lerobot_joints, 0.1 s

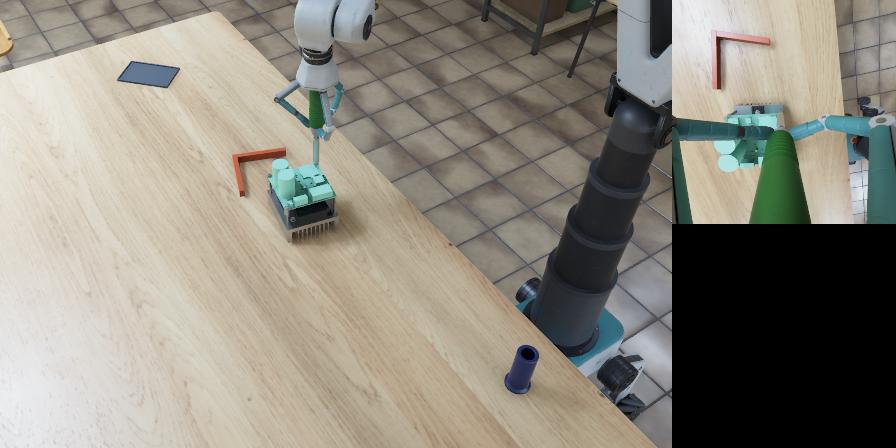R joints 60 74 -78 111 75 -79 -99, 471 -437 170, -2 -2 -100, -74 67 0, 21, tips 0 -19 165, 13 6 165, -16 7 166. Torso joints 486. Base. Camera 1096 591 1141, -38 -58 -72, -84 54 1
{"j1.pos": 60.0, "j2.pos": 73.7, "j3.pos": -78.4, "j4.pos": 111.5, "j5.pos": 74.9, "j6.pos": -78.6, "j7.pos": -99.1, "grip.pos": 12, "thumb_x.pos": 0.0, "thumb_y.pos": -18.9, "thumb_z.pos": 165.0, "index_x.pos": 12.9, "index_y.pos": 5.7, "index_z.pos": 164.6, "middle_x.pos": -16.2, "middle_y.pos": 6.9, "middle_z.pos": 165.7, "t1.pos": 485.6, "forward.pos": 0.0, "left.pos": 0.0, "turn_left.pos": 0.0}

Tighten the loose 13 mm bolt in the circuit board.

{"j1.pos": 60.7, "j2.pos": 73.6, "j3.pos": -79.9, "j4.pos": 111.2, "j5.pos": 74.8, "j6.pos": -77.8, "j7.pos": -99.0, "grip.pos": 4, "thumb_x.pos": 0.0, "thumb_y.pos": -1.8, "thumb_z.pos": 155.8, "index_x.pos": -3.3, "index_y.pos": -7.1, "index_z.pos": 149.6, "middle_x.pos": 2.0, "middle_y.pos": -6.8, "middle_z.pos": 152.7, "t1.pos": 486.4, "forward.pos": 0.0, "left.pos": -0.2, "turn_left.pos": 0.0}
